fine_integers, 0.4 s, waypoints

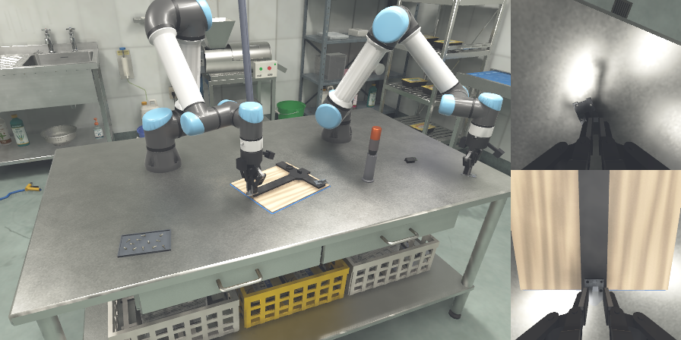R 432 -158 49, 0 0 -100, 95 31 0, 21. L 573 701 31, 0 0 -100, 35 -94 0, 7. Camera 1451 -522 700, -82 31 -48, 35 94 0
43160,-15772,4933,-18444,-25415,-48,2105,57307,70094,3066,30887,5568,-51,656

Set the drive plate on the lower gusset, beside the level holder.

43202,-15785,5084,-18455,-25406,-102,2155,55404,68286,6530,31056,4594,-30,18
